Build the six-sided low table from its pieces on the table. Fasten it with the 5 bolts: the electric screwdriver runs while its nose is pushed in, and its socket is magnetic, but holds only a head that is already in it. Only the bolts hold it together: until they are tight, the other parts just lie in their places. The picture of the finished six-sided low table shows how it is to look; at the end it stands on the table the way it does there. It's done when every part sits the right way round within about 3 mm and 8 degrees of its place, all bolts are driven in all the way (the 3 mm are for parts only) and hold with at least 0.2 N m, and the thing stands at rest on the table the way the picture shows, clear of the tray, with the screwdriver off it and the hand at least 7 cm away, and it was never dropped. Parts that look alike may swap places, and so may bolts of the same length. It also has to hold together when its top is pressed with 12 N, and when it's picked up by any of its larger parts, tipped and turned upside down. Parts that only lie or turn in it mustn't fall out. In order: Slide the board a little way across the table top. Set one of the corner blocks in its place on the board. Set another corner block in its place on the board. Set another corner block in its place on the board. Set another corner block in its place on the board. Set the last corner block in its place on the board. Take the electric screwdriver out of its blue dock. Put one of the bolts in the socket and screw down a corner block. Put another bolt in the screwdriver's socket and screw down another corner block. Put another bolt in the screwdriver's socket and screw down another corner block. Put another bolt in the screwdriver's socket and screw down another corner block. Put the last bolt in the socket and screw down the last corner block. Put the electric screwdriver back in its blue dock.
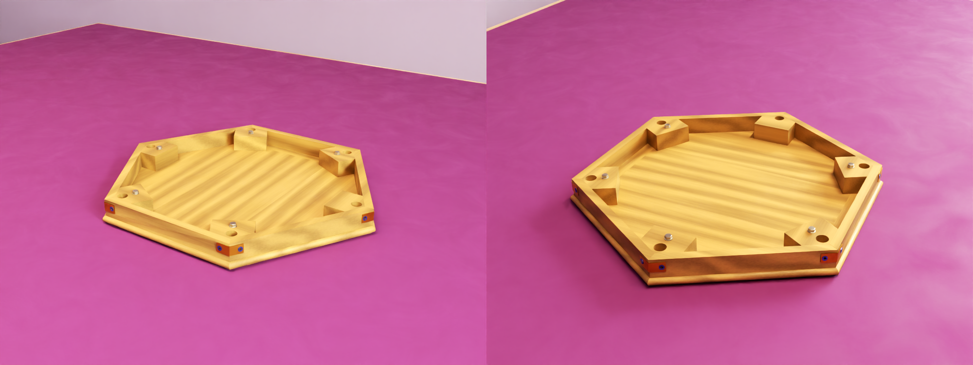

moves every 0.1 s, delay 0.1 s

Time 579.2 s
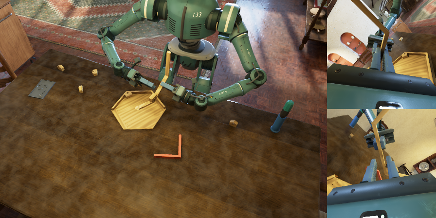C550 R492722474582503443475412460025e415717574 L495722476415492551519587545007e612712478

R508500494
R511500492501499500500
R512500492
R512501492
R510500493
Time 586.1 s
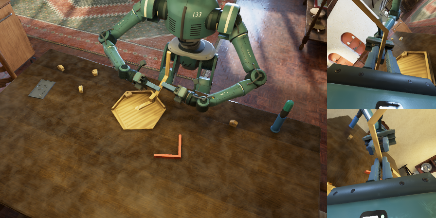C550 R500723469583504444476413458007e418718567 L498722474415492551519587545025e613714480

L526500484498499499500
L527499484495497497500
R499501499499499503500 L527497485491495494500
R498502498497499506500 L526495486487493490500
R496504497494498511500 L526493487482490487500
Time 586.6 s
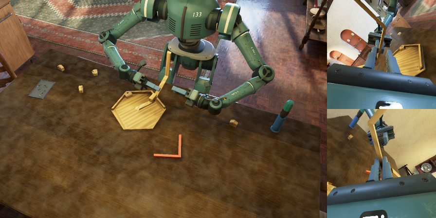C550 R500723469583505444477412458007e418718566 L511722466412499548521589540025e623709482

R495506496491497516500 L527491488479489484500
R493507494488495522500 L528490489477489482500
R491509492486494526500 L528491489476489480500
R490510491485492528500 L529493489475489479500
R490511491485491529500 L530494488476491478500
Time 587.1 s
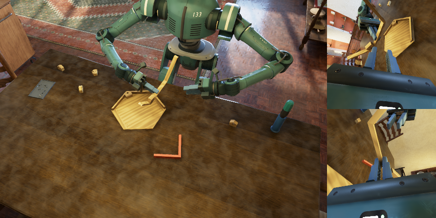C550 R497728467582521448509404475007e416712562 L526717459411540524543589512025e639691487

R490511491485489529500 L531496487477492477500
R489511491486488528500 L532498487477493476500
R489511491487486527500 L532499487478493475500
R489512491487484527500 L533499487479493475500
R489513491488482527500 L532500487480494475500e499490499
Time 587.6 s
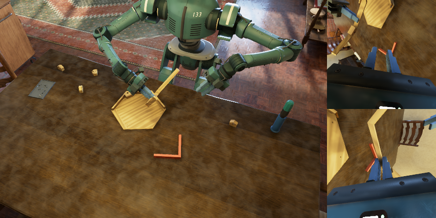C550 R491735463575549455557418506007e415704554 L543715452435575487576564487025e646680492

R489513492489481527500 L531500488481495475500
R488513492490481526500 L527500490485496478500
R488515492492479525500 L522501493488497482500
R488514492493477524500 L515500495492498487500
R488515493494476523500 L509500497495498492500
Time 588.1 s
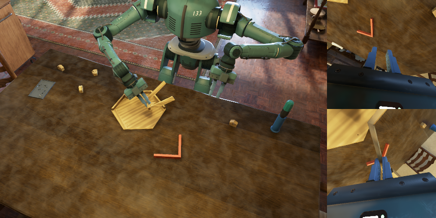C550 R484743459561571465578452540007e419697544 L558714447468586460595527481025e645677491

R488516493495476522500 L504500499498499496500
R488516492496475522500
R488517492497473521500
R487517492499473520500e517491478
R487518493501472519500 Le500499500
